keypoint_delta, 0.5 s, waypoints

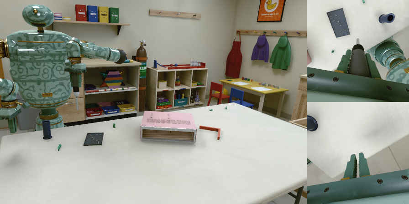R -664 490 1024, 0 100 -1, 11 -1 -99, 7. L -418 304 1243, 0 100 -1, -95 0 33, 33. Base. Camera 600, 1 30 95, 100 -4 0

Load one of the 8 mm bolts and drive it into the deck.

R500500500499500505500499496 L596496548531500490469500511 B500500500
